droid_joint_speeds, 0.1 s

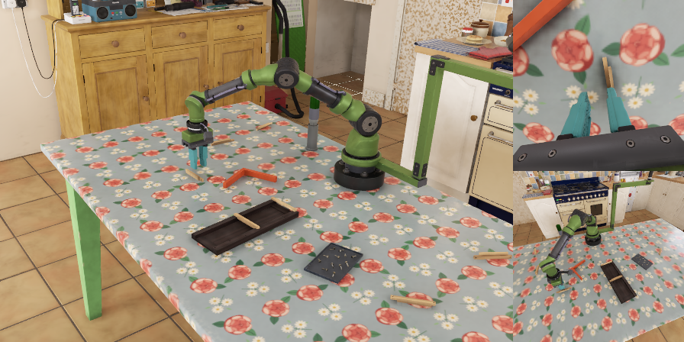R joints 23 54 -25 67 1 75 16, 437 -328 43, 0 0 -100, 100 7 0, 27. Camera 1245 1129 814, -53 -73 -43, -82 58 2

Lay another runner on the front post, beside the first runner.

[0.01, 0.05, 0.01, -0.03, 0.01, -0.02, 0.00, 0.71]
